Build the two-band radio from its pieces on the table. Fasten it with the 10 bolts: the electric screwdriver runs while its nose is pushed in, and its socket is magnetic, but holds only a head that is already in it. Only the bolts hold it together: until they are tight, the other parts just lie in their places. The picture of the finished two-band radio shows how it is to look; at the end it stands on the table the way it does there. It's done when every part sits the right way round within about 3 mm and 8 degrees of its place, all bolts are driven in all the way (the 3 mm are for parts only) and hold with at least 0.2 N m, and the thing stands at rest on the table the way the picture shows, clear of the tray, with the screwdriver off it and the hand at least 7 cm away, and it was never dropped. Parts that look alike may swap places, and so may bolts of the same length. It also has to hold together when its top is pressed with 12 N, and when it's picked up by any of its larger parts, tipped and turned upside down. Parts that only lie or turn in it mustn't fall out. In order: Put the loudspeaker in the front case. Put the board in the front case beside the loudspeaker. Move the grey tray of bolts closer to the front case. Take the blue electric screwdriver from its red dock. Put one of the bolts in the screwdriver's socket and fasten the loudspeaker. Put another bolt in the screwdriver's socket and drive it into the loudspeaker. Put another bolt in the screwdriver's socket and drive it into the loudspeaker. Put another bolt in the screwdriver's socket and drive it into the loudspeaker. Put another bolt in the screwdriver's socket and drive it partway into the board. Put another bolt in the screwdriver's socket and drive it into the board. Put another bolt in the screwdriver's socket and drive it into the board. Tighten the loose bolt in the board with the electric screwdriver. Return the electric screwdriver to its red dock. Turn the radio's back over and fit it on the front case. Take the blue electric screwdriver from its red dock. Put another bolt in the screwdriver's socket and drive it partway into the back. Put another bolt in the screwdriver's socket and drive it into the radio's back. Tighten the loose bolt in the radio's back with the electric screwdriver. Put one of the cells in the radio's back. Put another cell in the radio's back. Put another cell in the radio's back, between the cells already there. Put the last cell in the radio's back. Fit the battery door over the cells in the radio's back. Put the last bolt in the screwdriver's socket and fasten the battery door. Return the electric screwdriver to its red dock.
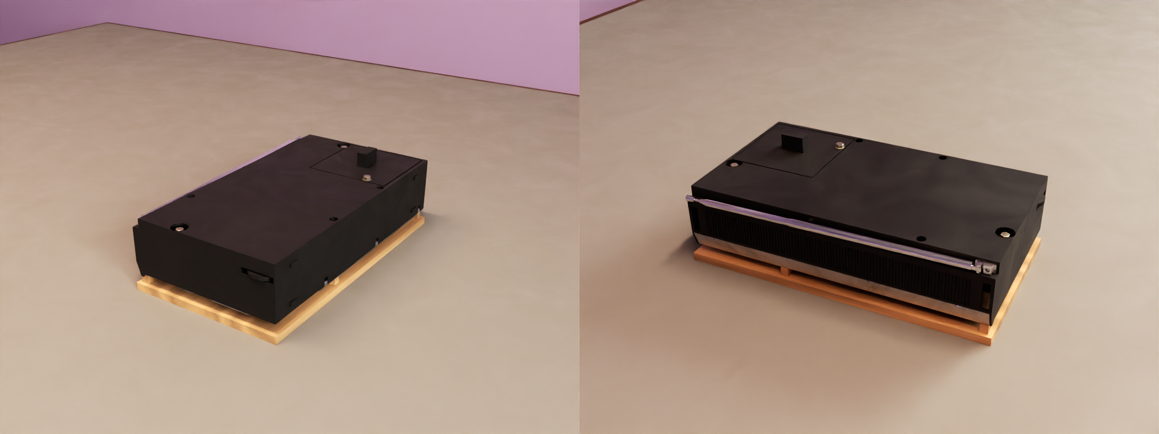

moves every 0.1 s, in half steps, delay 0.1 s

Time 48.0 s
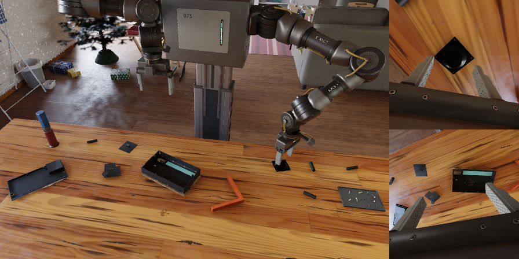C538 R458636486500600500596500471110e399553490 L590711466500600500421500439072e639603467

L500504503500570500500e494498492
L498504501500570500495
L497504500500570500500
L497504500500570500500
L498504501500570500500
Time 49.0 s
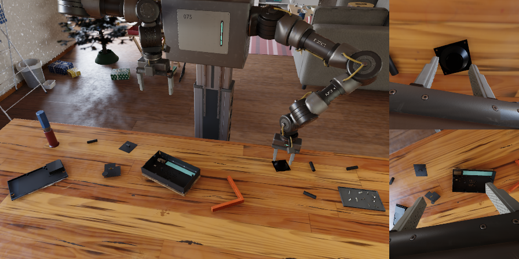C538 R458636486500600500596500471110e399553491 L589717467500600501408500539056e636606465

L498514501498500501460
L500506500498500501460
L501500502500500500460
L498500501500500500490
L500500500500498500490
L500500500500498500490
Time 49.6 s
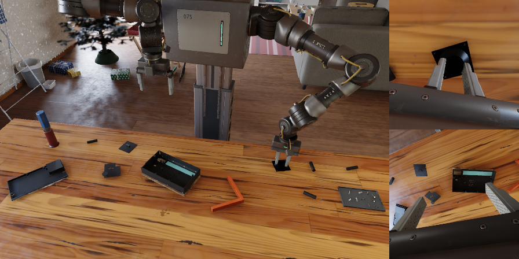C538 R458636486500600500596500471110e399553491 L589719467500600500408500540031e636607465

hold
hold
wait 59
L500492500
L500478500e511494512
L489454498
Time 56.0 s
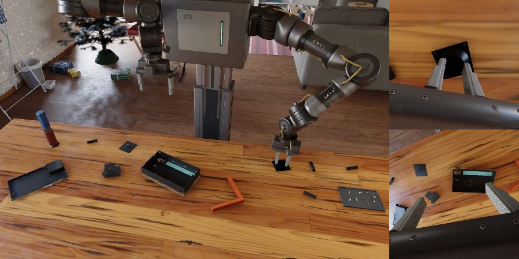C538 R458636486500600500596500471110e399553491 L589718467500600500408500539031e636607465

L473432497
L445432493500492500500
L416450490500480500500
L393472486502462499500
L385484485502444499500
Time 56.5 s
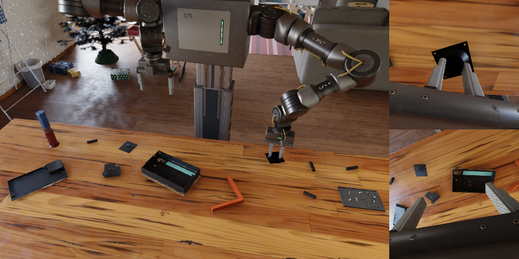C538 R458636486500600500596500471110e399553490 L577705466500600500405500530031e632603460

L385486485500430500500
L385486485500420500500
L388486485500418500500e376498445
L387486483500416500500
L384486483500416500500e374492463
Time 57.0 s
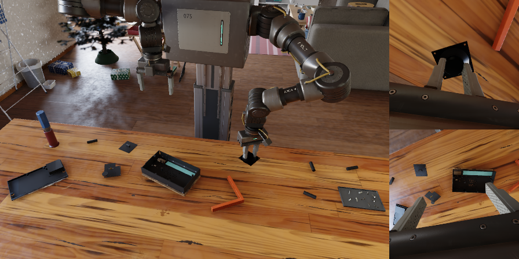C538 R458636486500600500596500471110e399553490 L549702462500600500405500469031e603606444

L382488484500414500500
L383490486500414500500
L385490487500416500500e389502494
L386488486500416500500e390494498
L387488488498416501500e390482501
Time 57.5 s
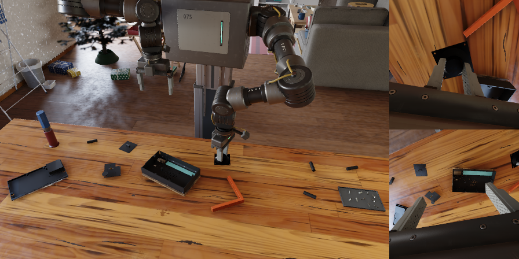C538 R458636485500600500596500471110e399553490 L517699457501600501457501410031e568605438

L386488486498416501500e391480507
L385488485498416501500
L384488483500420500500
L386492486500426500500e397496528
L387494483500438500500e393484533
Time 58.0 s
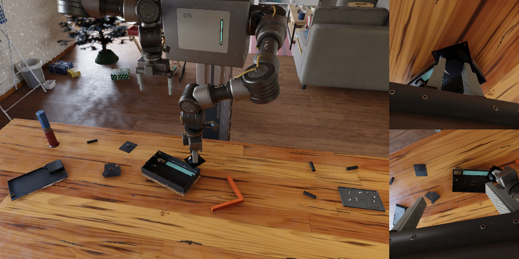C538 R458636486500600500596500471110e399553490 L491697454501600501519501402031e547603440

L392498484498456501500
L410514489498472501500
L435534495
L466544497
L487540499
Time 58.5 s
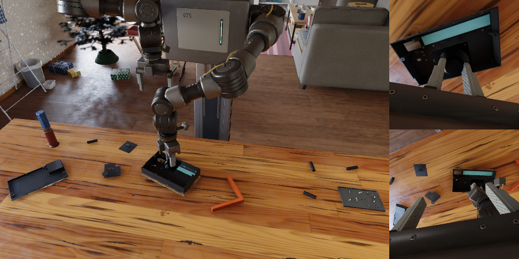C538 R457636486500600500596500471110e399553490 L469701452501600501546500411031e524604450

L499528498
hold
hold
hold
hold
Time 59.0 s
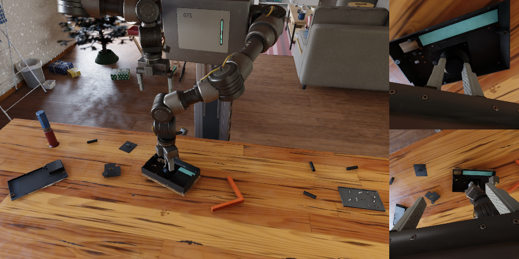C538 R458636486500600500596500471110e399553490 L468706451500600500546500411031e522609453

hold
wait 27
L501498502500498500500
L500502500
L499506498
L497512500
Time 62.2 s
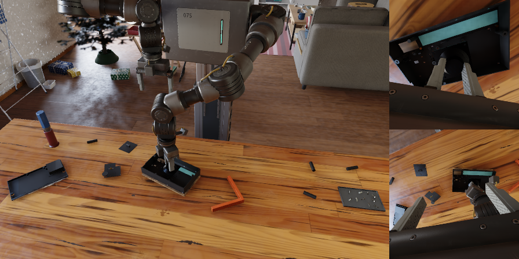C538 R458636486500600500596500471110e399553490 L468706451500600500547500412031e522609453

L498516501
L500522503
L498526501
L500524500
L500518500
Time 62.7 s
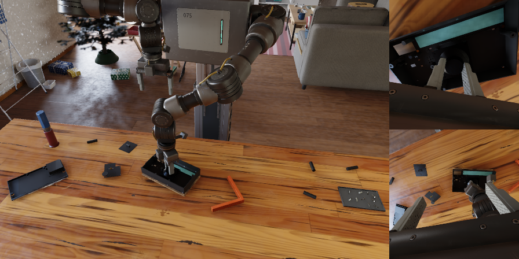C538 R458636486500600500596500471110e399553490 L468712451500600500547500412031e521612455

L500514500
L500510500
hold
hold
hold
hold
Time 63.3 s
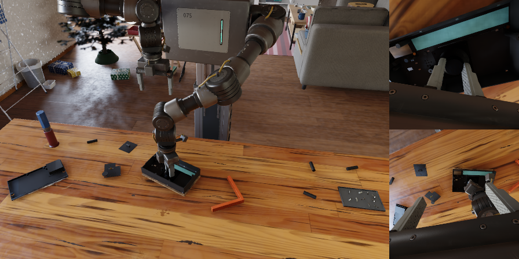C538 R458636486500600500596500471110e399553490 L468715451500600500547500412031e520615456

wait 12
L500500500500500500515
L500500500500500500513
hold
hold
hold
hold
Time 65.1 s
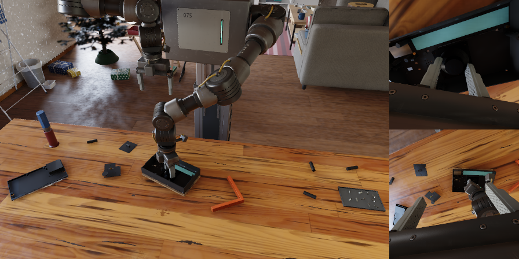C538 R458636486500600500596500471110e399553490 L468715451500600500547500412044e520615456

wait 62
R500500500500500500494
R496506498500506500500e498496504 L500492500
R490512493500516500488e496488508 L500478500
R477526485501534502500e492482513 L506452498
R464540477501552502493e490480517 L512428496
R453552472501568502500e482500513 L537424493
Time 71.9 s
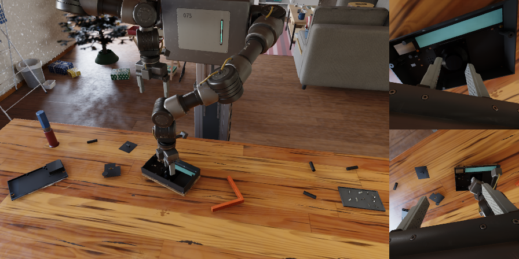C538 R454640484499600501590501457092e399551491 L468708451500600500547500412044e521612454

R449556468500576503494 L565436487
R446558467500580503500 L591458483
R445560466501582504494 L606474480
R443560465501582504500 L615484478
R442560468501582504494e472546506 L614488479e608484468
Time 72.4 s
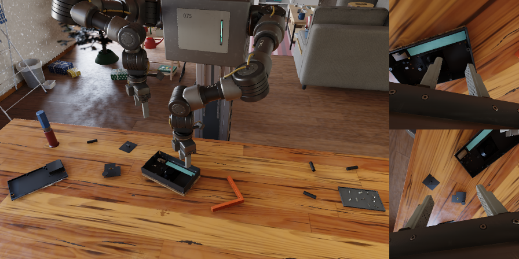C538 R440656475497600503537504407079e391561493 L490696447500600500547500412044e545603441

R443560470498582504500 L611486479
R442560468496582505494 L612482480
R445560468499580506500 L611482479
R445560466499582506493 L614484477
R447562464497580507500 L612486478e607476501
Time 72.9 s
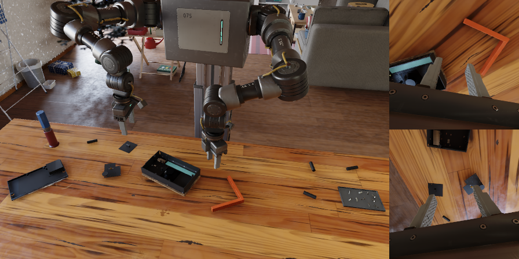C538 R426671467496600505467504406060e385573494 L518692441500600500547500412044e573598437

R445564466497580507494 L611484479
R444564467497580507500 L605482481
R443562465497582507494 L599484483
R441564464496580508500 L577488486
R440566462495574506494 L551494492
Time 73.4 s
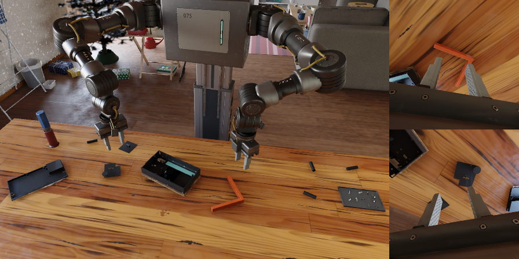C538 R413685459495600507417500444048e384584495 L541688437500600500547500412044e594594439

R442572468496558505500 L526496496
R447574472498538504500
R460572479498518501500
R475566486498506501500
R488556494
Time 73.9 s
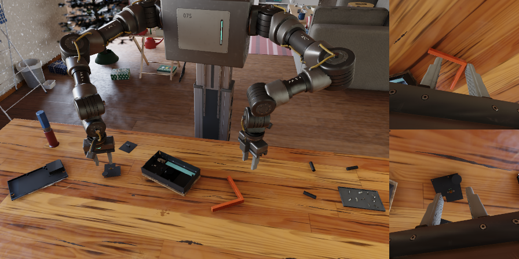C538 R400703452494600508402496479042e386598494 L546687436500600500547500412044e601593441

R496542498
R497524500
hold
hold
hold
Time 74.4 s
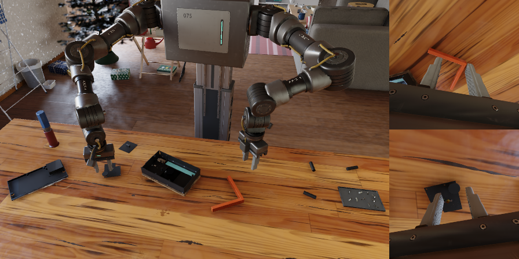C538 R399711452494600508402495478042e389604493 L546687436500600500547500412044e600593441

hold
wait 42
R500504500499500498500
R499512498498500497500
R497520500496500495500
R497526500
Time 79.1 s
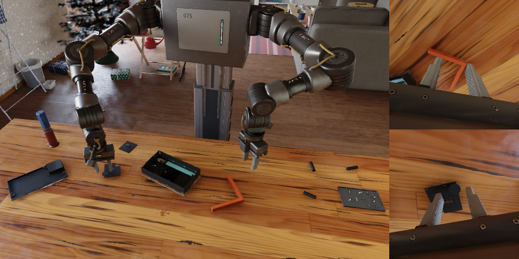C538 R399712452495600507402496478042e389605493 L546687436500600500547500412044e600593441

R498526501
R498522501
R501516502
hold
hold
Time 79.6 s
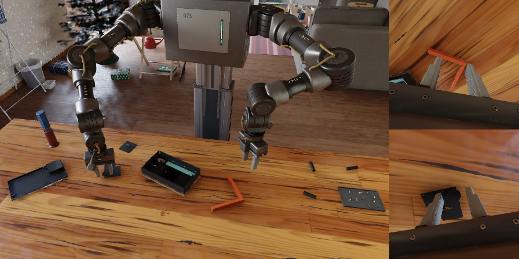C538 R398717452496600506402497478042e390609494 L546687436500600500547500412044e600593441

hold
R500498500500500500460
R500498500500500500460
R500500500500500500460
R500500500500500500469
hold
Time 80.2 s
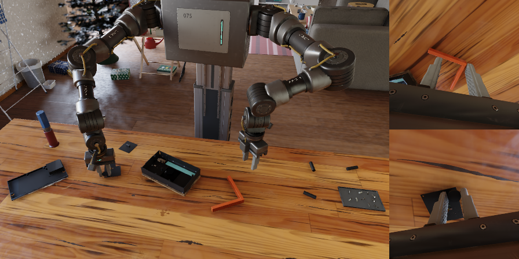C538 R398717452496600506402497478023e390609494 L546687436500600500547500412044e600593441

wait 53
R498496501
R498486501e494482499
R503468500
R513442501
R529426506499506498500
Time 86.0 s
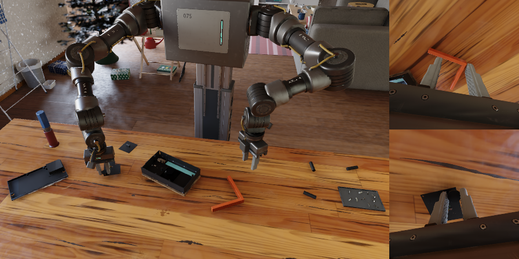C538 R399712452496600506402497478022e388604494 L546687436500600500547500412044e600593441

R557428510494524502500
R582442514488542504500
R597458514482556503500
R598468513480564502500
R603470512478568501500
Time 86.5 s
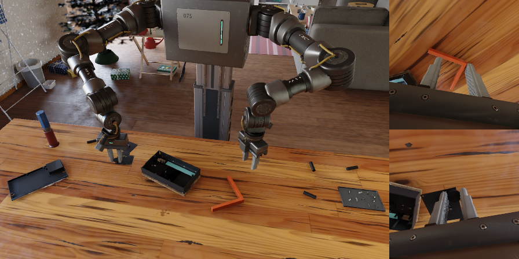C538 R418698455494600495401494515022e385599495 L546687436500600500547500412044e600593441

R600474511479566498500
R595486512482556496500e546510469
R583506512486542498500e553504464
R556532509492522499500e548508470
R527548507
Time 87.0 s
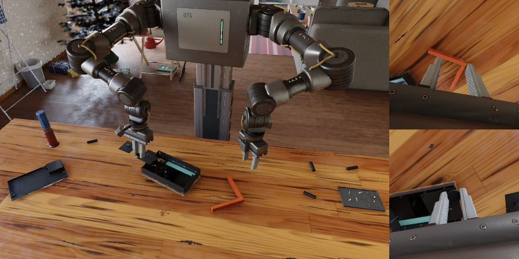C538 R439696457490598485415500553022e394601489 L546687436500600500547500412044e600593441

R508546504
R500534503
R497516500
hold
hold
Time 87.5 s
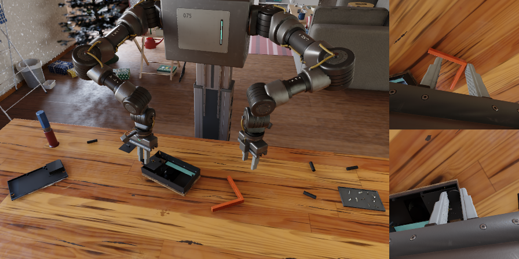C538 R440704458491598484416501554022e398606487 L546687436500600500547500412044e600593441

hold
hold
hold
hold
hold
hold
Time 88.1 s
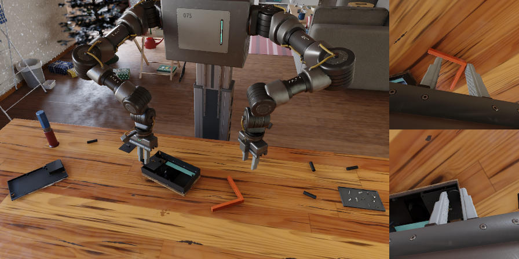C538 R441704457491598484416501554022e398606487 L546687436500600500547500412044e600593441

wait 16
R502502499
R503504498502500499500
R502508499
R500508500
R500510500
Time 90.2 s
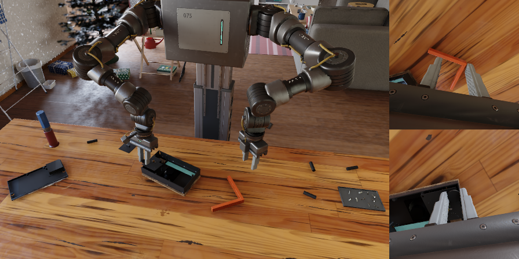C538 R441705457491598485416501554022e398607487 L546687436500600500547500412044e600593441

R500510500
R500510500
R501508502
R501506502
R502506503502500499500
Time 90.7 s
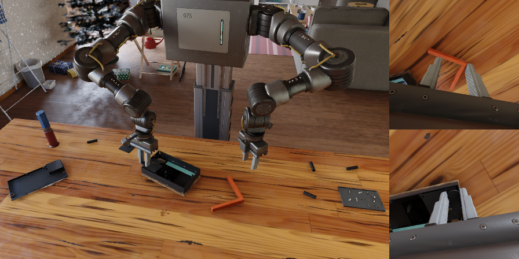C538 R441707457491598485416501554022e398608488 L546687436500600500547500412044e600593441

R501506502503500498500
R502504499505500496500
R500504497505500496500
R502504499505500496500
R502504499506500495500
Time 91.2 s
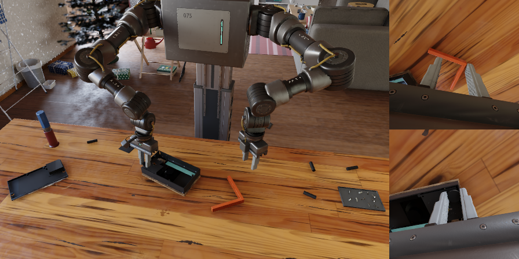C538 R441709457493599488416501554022e399609488 L546687436500600500547500412044e600593441

R502504499506500495500
R500506497508500494500
R500508500508500494500
R500508500508500494500
R500508500506500495500
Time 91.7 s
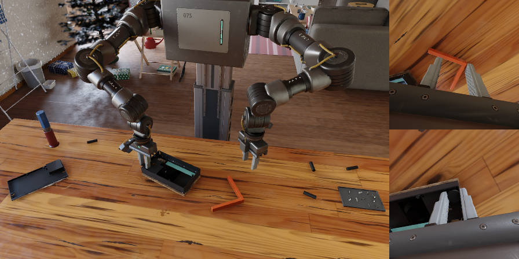C538 R441710457497600494416501554022e399610488 L546687436500600500547500412044e600593441

R499506498506500495500
R499506498505500496500
R499504498503500498500
hold
hold
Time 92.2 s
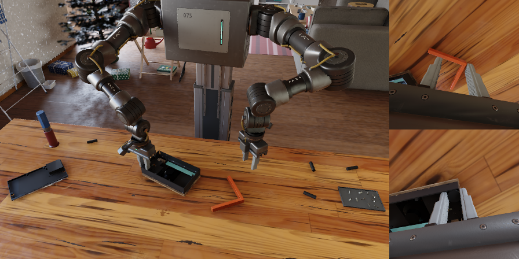C538 R441712457501600499416501554022e399610488 L546687436500600500547500412044e600593441

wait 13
R500500500
R502498499
hold
R500498500
hold
hold
R501500502
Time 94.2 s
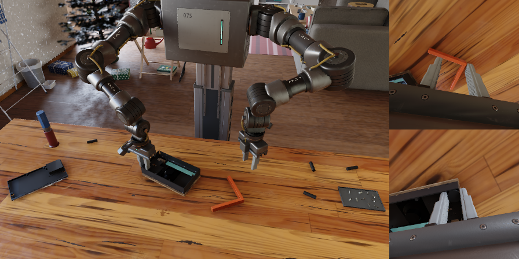C538 R441712457501600499416501554022e399610488 L546687436500600500547500412044e600593441

R500502500
hold
R500502500
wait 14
R500500500
R500498500
R498498501
R497500500
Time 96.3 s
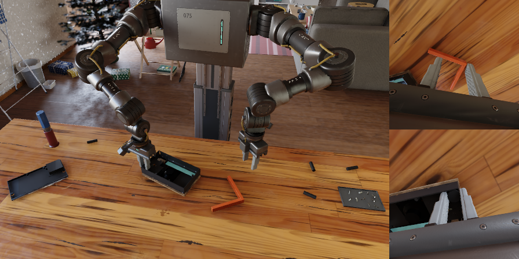C538 R441712457501600499416501554022e399610488 L546687436500600500547500412044e600593441

R498502501
hold
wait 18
R500500500500500500514
R500500500500500500512
hold
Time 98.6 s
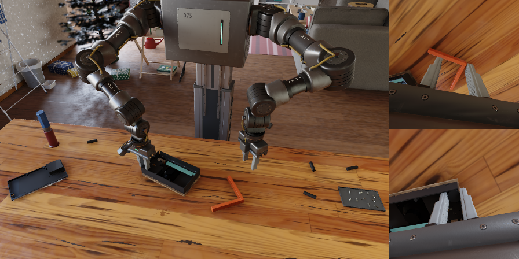C538 R441712457501600499416501554022e399611488 L546687436500600500547500412044e600593441

hold
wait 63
L502500499500500500506
R500490500 L512500499500502500500
R500478500 L523502498500504500511
R496454501 L548504495500510500500
